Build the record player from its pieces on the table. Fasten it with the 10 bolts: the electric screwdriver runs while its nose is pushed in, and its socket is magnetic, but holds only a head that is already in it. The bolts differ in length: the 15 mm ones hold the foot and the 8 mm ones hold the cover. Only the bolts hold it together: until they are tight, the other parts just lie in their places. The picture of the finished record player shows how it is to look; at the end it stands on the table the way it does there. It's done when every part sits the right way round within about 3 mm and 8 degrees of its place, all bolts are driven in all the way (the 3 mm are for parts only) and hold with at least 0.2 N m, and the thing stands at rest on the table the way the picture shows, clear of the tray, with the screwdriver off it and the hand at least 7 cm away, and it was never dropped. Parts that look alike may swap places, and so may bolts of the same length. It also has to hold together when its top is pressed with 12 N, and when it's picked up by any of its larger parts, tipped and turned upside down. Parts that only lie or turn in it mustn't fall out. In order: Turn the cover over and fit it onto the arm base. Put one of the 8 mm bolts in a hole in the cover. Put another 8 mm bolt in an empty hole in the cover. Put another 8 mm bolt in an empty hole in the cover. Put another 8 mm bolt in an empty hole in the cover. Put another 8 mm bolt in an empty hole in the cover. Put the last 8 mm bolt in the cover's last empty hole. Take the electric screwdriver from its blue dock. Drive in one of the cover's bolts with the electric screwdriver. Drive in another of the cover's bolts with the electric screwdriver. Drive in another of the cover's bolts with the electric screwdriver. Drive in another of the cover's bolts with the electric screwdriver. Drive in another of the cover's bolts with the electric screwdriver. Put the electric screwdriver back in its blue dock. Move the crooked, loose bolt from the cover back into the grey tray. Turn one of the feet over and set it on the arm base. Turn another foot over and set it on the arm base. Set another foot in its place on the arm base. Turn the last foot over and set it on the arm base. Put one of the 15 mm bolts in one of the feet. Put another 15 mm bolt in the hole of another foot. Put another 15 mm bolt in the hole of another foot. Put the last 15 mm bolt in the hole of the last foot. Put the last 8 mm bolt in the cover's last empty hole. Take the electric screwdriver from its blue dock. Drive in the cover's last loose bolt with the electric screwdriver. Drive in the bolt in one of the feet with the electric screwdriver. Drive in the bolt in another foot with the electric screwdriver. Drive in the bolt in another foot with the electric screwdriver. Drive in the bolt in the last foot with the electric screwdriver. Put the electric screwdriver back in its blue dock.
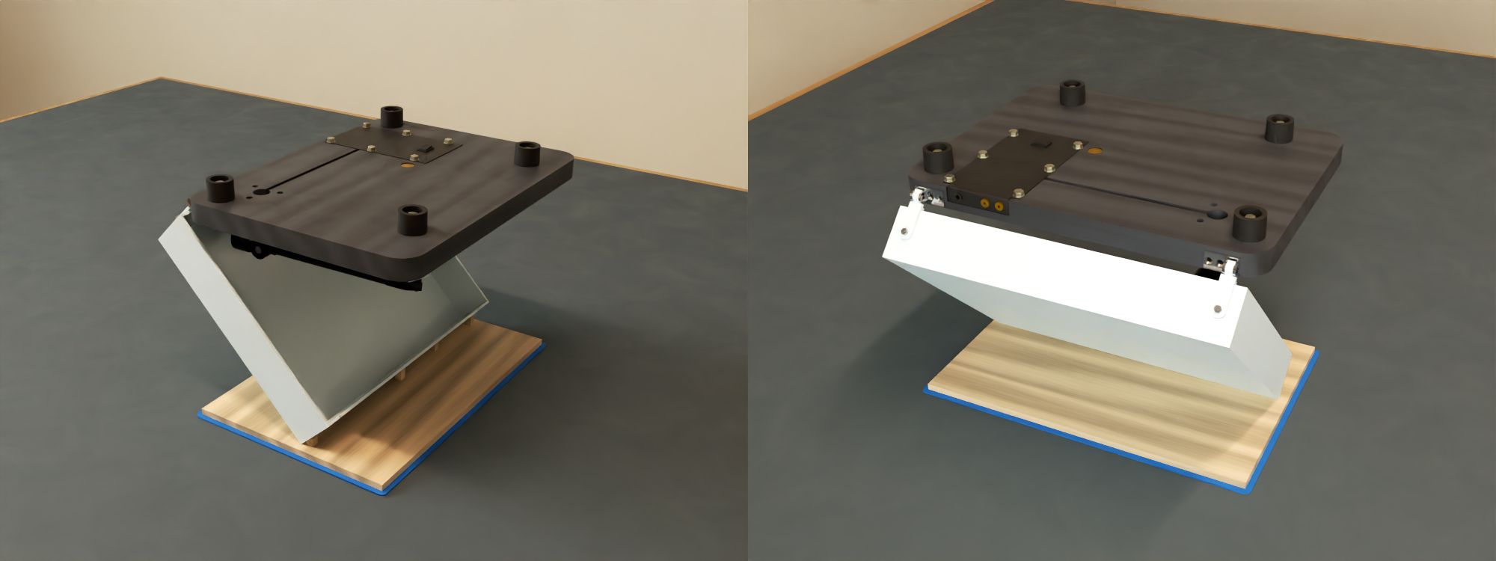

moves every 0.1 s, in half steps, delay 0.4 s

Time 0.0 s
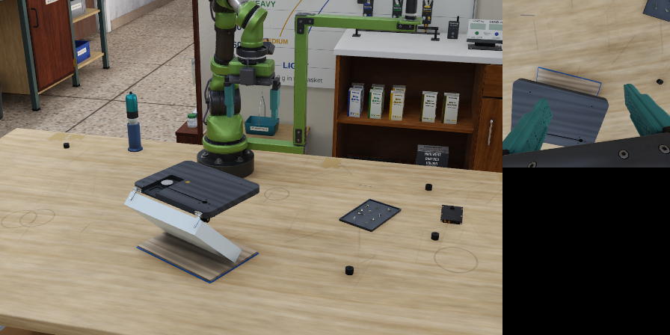C523 R495636634500600500597500474094e479581710

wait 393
R510496501500504500500
R522492502500508498472
R544488505498514494500
R565486509499522492500
R588484509499530490500
R604486510499536488500
R608490511499538486500
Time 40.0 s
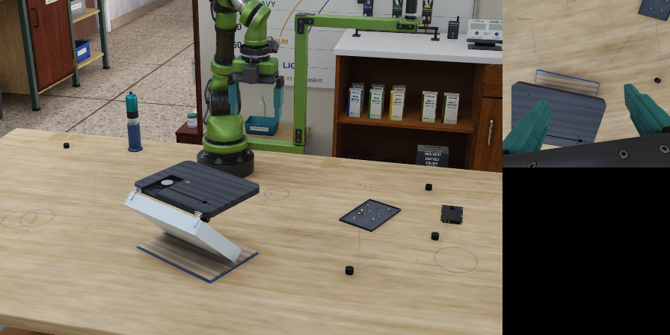C523 R498635634501600500595499470094e479581710

R611492511501538486500
R612494509501538486500
R611498511501536486500
R611502511501536486500
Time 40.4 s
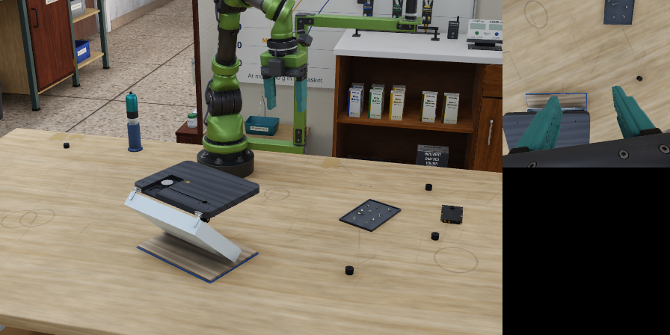C523 R518632636508600498585492448066e482582709

R611504513503536486500
R611508513503534486500
R610514509505534484500
R606518508505534484500
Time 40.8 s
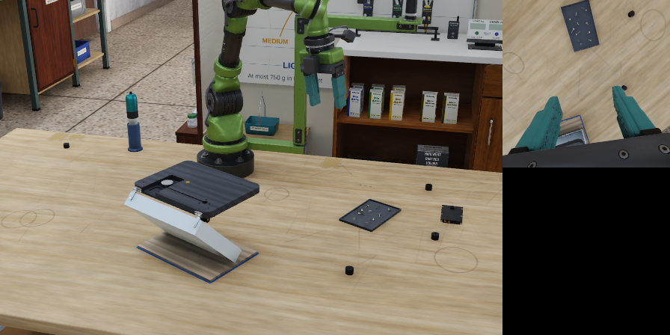C523 R542631638517598495567485427066e488584705

R604522508505534486500e540524477
R604528510505532486500e538528471
R604536508505532484500e539534467
R604542508507532485500e541540465
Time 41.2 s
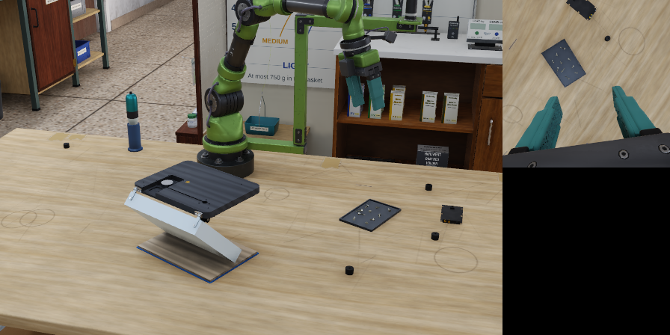C523 R566633641525596493544482412066e496587701

R600544510507532485500e543544465
R596550510507530485500e543548467
R590556507507528487500e543552469
R584564507507526487500
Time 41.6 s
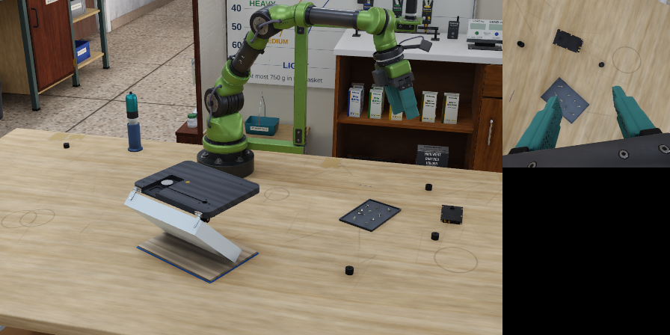C523 R588640643533594491520483403066e506594695

R580568506507524487500e544556481
R574574506507522487500
R570580506507522489500e541560487
R562586507507518491500
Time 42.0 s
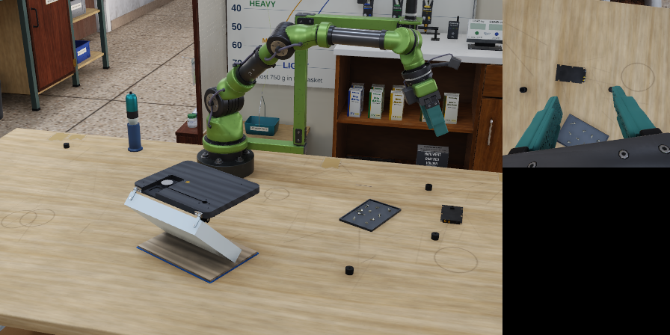C523 R609651646540591488497489401066e515605688

R552594504505514492500
R542600503502512494500
R534602503502508494500e525562490
R522594500
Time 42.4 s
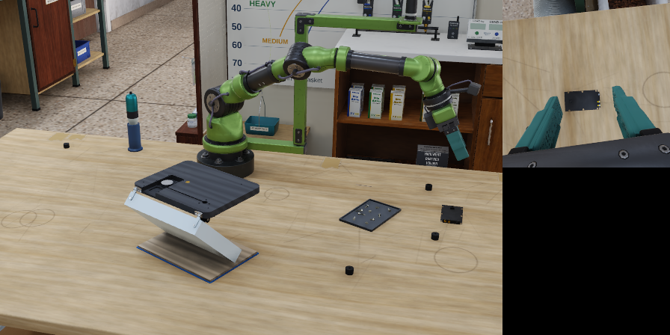C523 R625668648545588487480496402066e525617685

R512584497500502498500
R506562498e507536493
R502540498
R500520498
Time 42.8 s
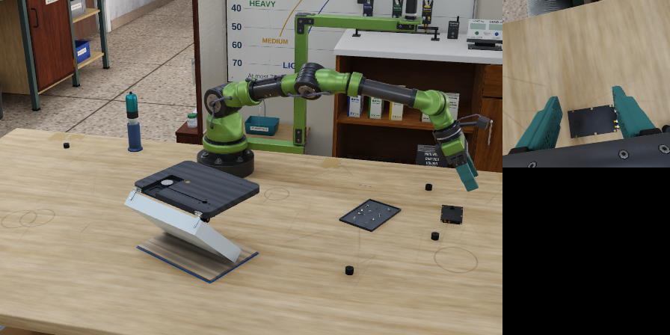C523 R633689649548587486472500404066e533630684

hold
hold
hold
hold
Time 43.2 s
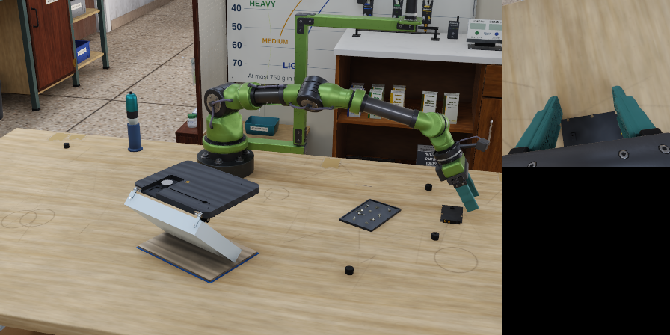C523 R634701649548587486472500404066e534638683

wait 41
R500502500500500500474
R498506500
R498510500
R496518502
R496526504
R496528502
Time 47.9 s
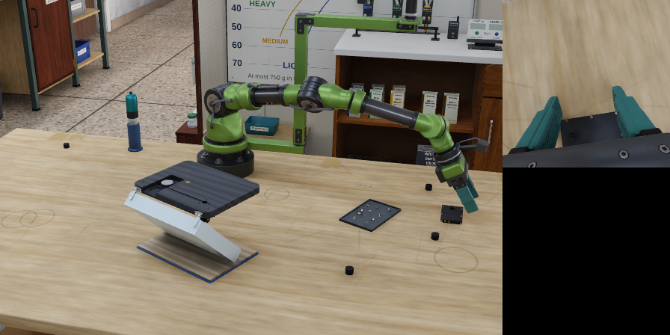C523 R634701648548587486472500404066e534639682

R498524502
R498516500
R500510500
R498504500
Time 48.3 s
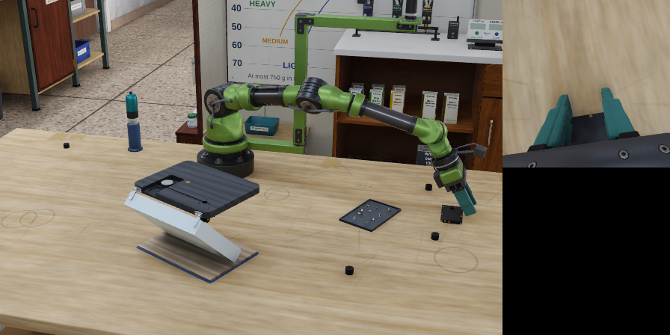C523 R633706649548587486472500404040e534639682

R494500504
R488500505
R481502507
R477502506e490462503
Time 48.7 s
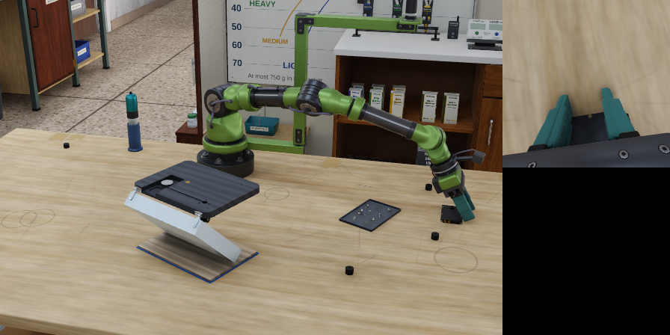C523 R633709649548587486472500404040e534640681

R471502508e491454511
R469502508
R469500508
R469500508
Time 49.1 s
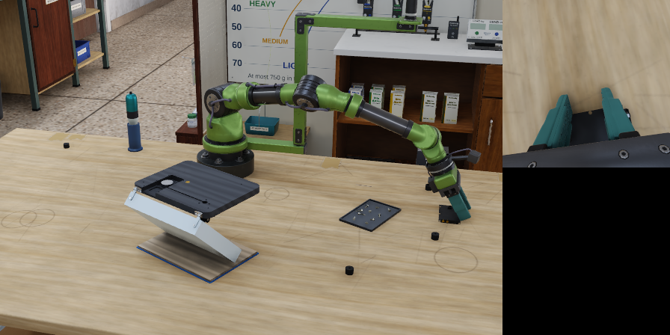C523 R630709650548586486472500404040e532637680

R471500510
R471500510
R473500510
R475500508
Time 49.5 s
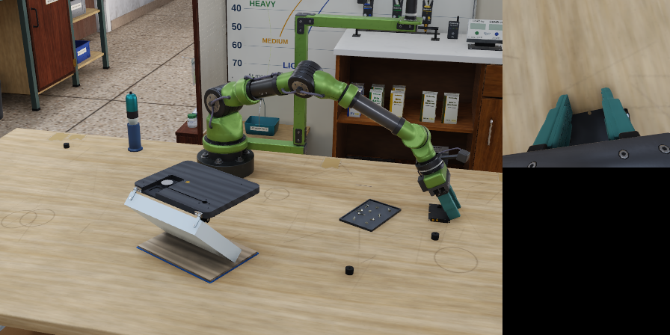C523 R624709652548586486472500404040e529628681

R477502506
R484502505
R490500503
R496490500
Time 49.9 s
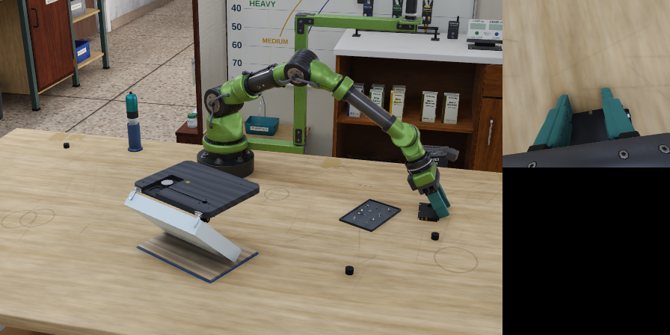C523 R618709654548586486472500404040e526621683

R502480498
R506474498
R506474498
R504482498
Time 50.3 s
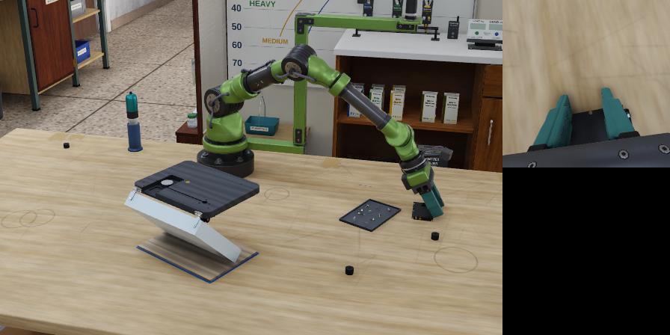C523 R615709654548587486472500404040e525618684

hold
hold
R502500500
hold
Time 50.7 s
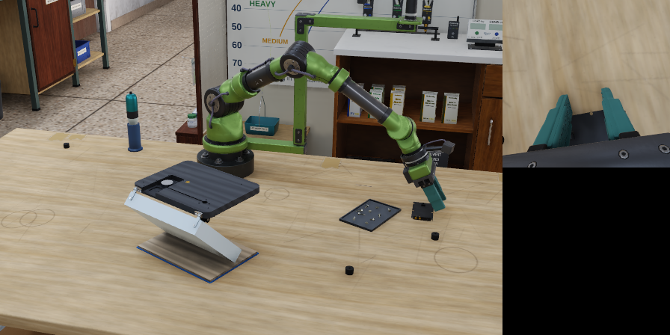C523 R616704654548587486472500404040e524616685

hold
hold
hold
hold
hold
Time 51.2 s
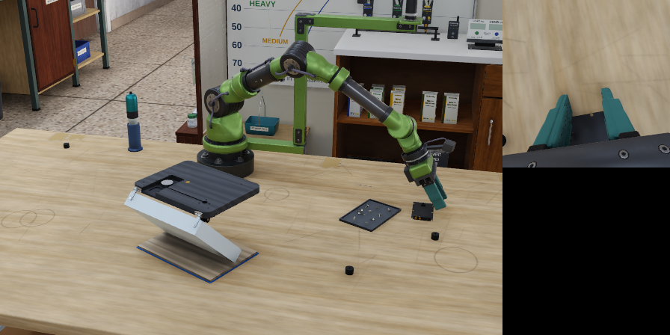C523 R616703654548587486472500404040e524616685

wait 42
R498496500498496502500
R496490502496488506526
R496484504493478511500
R494482506489468517500
R490486505486456521500
R489490509484448523500e497518482
R487496507484444523500
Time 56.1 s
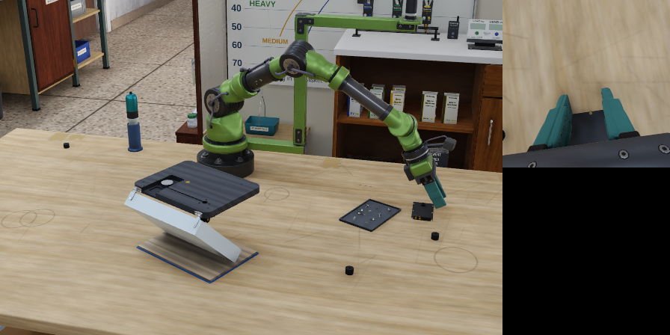C523 R615702654546588487478497403040e524615685

R487498507486442523500e503528482
R485500509490442523500
R485504509492442523500e513528493
R487504509492440521500
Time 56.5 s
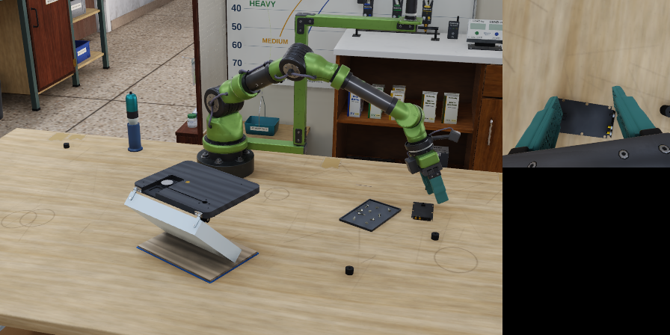C523 R613699656536593491513485402066e523617683

R487506507494438522500e516532495
R485508509496438520500
R485508509498440520500e518534499
R487508509501446516500
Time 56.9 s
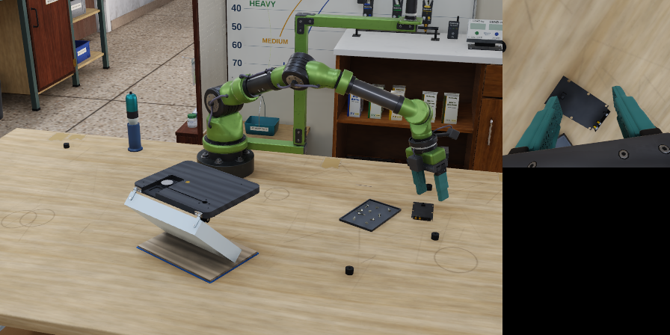C523 R610699658522597497556485418066e525622680

R490510505503456514500
R494508504501468510500
R496508504502480506500e508518501
R498504502502490502500
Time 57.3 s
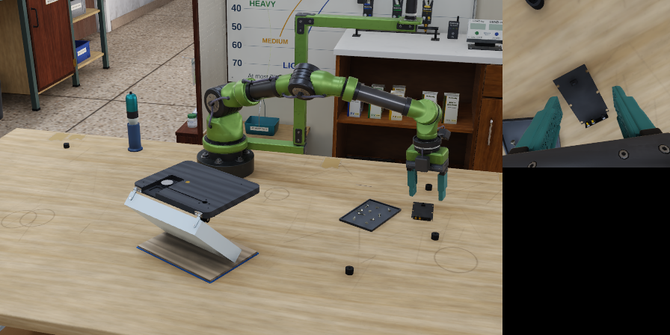C523 R607701659508600501587494452066e528629680

hold
hold
hold
hold
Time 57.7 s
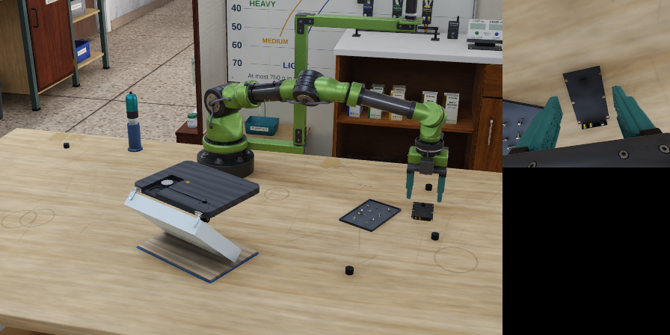C523 R606702660501600504596500471066e531634681

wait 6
R500500502
R502504506
R503510512e500506498
R506518521500498500500
R506522525498496500500e500510496
R506524525
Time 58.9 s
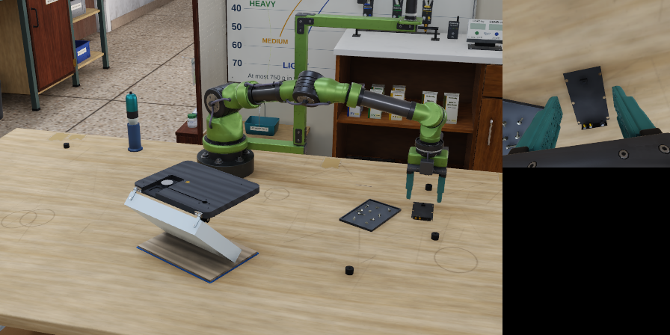C523 R606703660501600504596500471066e531634681

R505524518500498500500
R503520510
R500514504
R500508500
